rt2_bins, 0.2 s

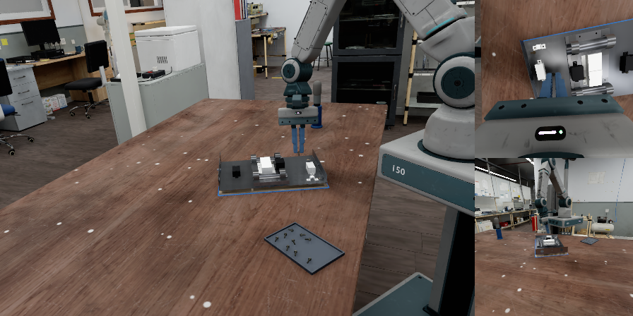R 224 -361 86, 13 18 -97, 81 -58 0, 6. Base. Camera 864 394 497, -45 -80 -40, -85 52 -7

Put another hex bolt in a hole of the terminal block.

0 108 125 119 135 121 137 242 128 128 128
